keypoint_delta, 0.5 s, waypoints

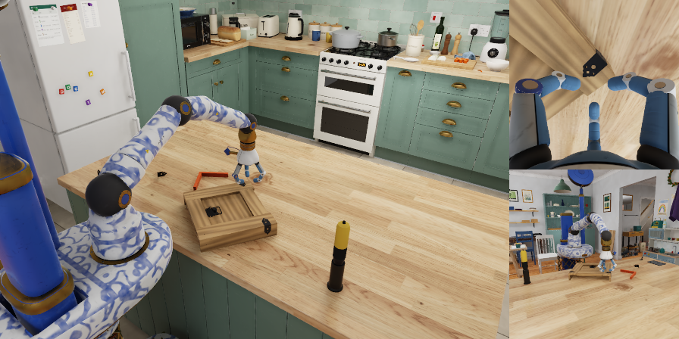R -27 792 1316, 0 100 0, 79 -1 61, 44, tips 0 -30 133, 26 15 133, -26 15 133. Base. Camera 868, 0 49 87, 100 0 0

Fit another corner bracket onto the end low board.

R518497493506499487494499513t500500500i500500500m500500500
